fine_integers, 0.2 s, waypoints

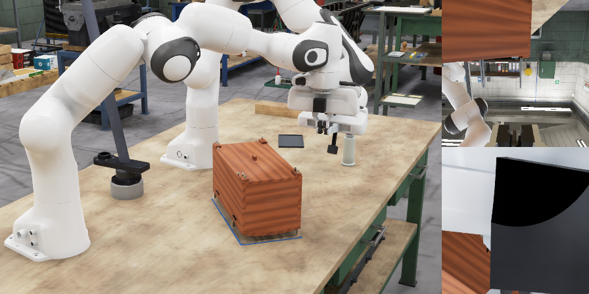R 544 211 246, 0 0 -100, 99 10 0, 6. L 545 225 221, -3 -99 -15, 100 -3 0, 10. Camera 1131 -1455 757, -46 83 -32, 88 48 -1
54447,21090,24600,21004,23312,22,608,54535,22454,22118,13430,13023,-11624,971

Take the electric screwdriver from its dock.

54466,21083,24617,21008,23312,25,18,54543,22928,22125,13465,13047,-11597,986
